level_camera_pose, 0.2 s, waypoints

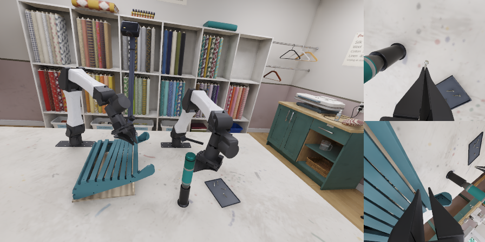R -184 407 682, 54 79 -28, 84 -53 12, 15. L 100 451 576, -20 98 -9, 49 18 85, 1. Camera 556, 4 37 93, 99 -11 0
R454602420554579472584447512015 L525613394480598491549518585001

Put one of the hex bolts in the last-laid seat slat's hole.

R464600417563572471577437510018 L516608397473596489546523586000
